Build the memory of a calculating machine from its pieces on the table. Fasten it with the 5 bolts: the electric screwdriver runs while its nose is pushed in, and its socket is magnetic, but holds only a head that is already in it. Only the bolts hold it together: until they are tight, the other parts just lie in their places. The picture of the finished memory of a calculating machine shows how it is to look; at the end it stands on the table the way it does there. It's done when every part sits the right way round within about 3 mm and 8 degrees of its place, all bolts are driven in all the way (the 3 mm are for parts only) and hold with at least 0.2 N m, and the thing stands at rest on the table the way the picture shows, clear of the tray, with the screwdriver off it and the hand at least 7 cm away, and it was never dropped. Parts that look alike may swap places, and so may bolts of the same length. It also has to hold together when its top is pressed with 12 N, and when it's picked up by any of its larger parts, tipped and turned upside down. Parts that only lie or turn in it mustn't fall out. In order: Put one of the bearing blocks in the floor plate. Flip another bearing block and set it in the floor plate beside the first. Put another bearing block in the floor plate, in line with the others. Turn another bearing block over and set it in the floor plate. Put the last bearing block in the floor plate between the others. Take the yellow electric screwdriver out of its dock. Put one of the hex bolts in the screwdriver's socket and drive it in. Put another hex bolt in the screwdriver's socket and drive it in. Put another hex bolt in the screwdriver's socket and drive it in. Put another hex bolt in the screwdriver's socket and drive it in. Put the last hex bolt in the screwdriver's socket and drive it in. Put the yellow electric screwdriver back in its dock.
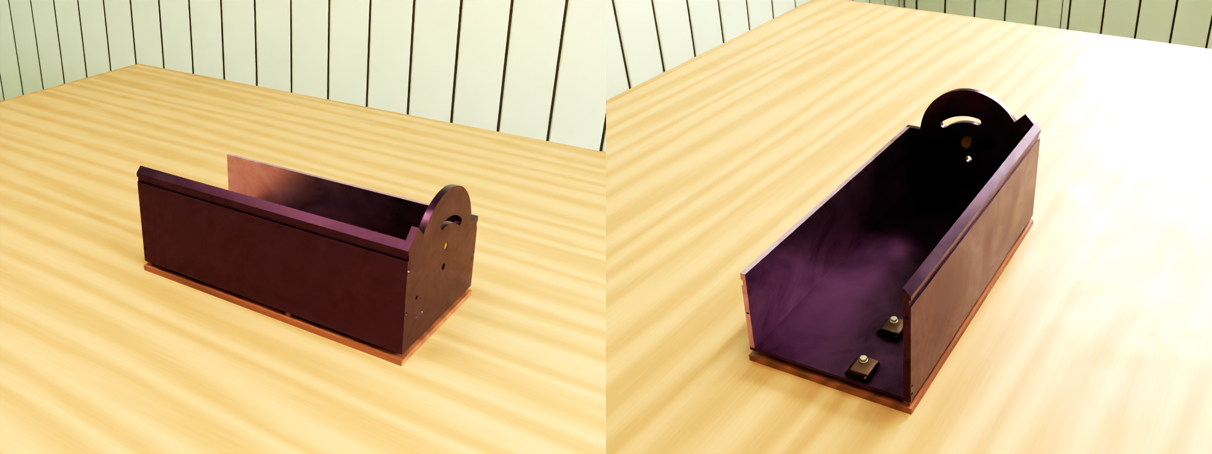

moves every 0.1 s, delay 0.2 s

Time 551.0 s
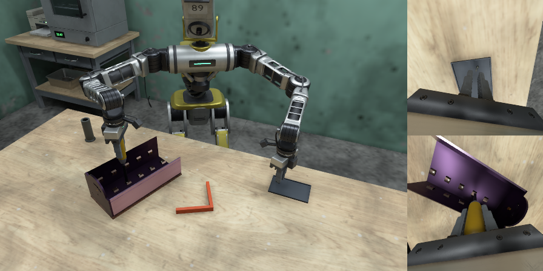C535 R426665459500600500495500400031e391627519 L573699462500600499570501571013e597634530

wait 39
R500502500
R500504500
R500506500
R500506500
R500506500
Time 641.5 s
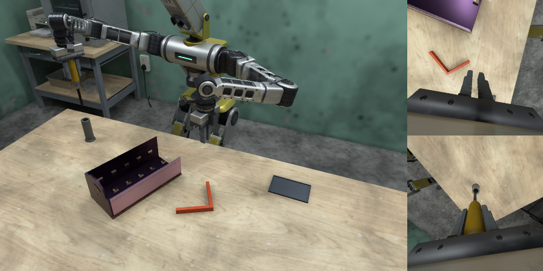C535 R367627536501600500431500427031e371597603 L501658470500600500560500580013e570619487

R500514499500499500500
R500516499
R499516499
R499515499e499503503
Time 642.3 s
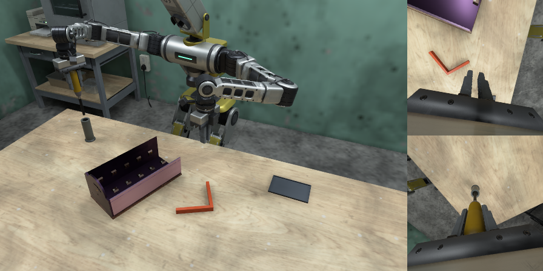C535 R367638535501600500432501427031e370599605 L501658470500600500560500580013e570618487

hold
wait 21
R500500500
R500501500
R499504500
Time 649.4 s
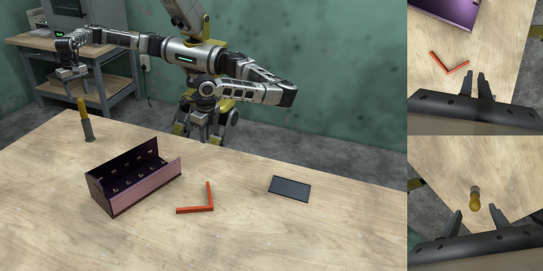C535 R366647536501600499432500426062e369604607 L501658470500600500560500580013e570619487

hold
R500500500
hold
hold
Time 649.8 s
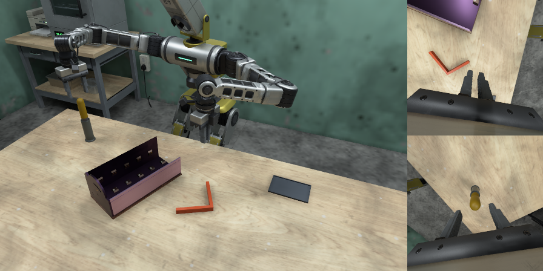C535 R366646536501600499432500427062e369603607 L501658470500600500560500580013e570619487

hold
hold
hold
hold
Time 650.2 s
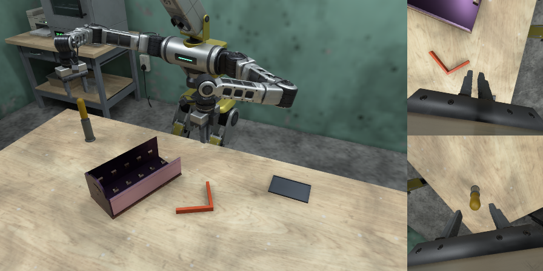C535 R366646536501600499432500427062e369603607 L501658470500600500560500580013e570619487

done
